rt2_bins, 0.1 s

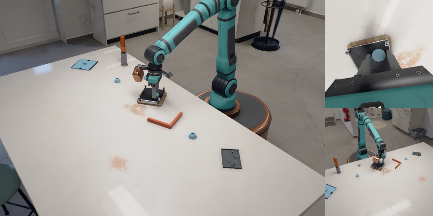R 605 252 814, -1 0 -100, 50 87 -1, 43. Base. Camera 948 1628 1691, -22 -79 -57, -96 27 0

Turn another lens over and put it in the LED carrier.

0 128 125 134 127 126 132 155 128 128 128
